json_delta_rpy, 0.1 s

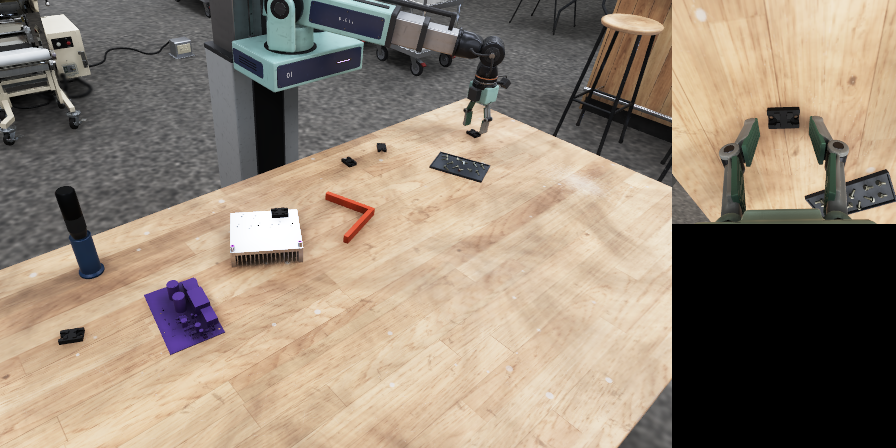R 536 351 33, 1 -1 -100, 100 -9 1, 56. Base. Camera 1335 -912 723, -59 53 -61, 64 77 4

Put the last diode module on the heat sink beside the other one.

{"arm": {"position": {"x": -0.3, "y": -0.1, "z": -4.1}}}
